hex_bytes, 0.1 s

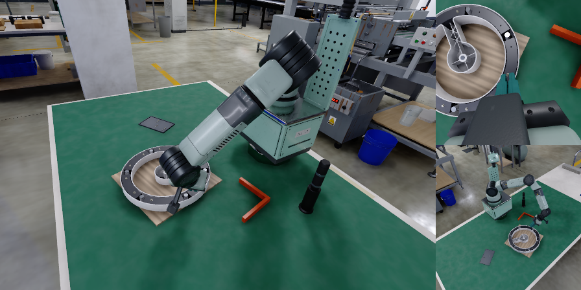R -41 543 527, 10 84 53, 99 -1 -16, 6. Camera 616, 4 58 81, 100 -6 0

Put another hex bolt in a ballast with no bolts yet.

7F57FA80B800800800FFF
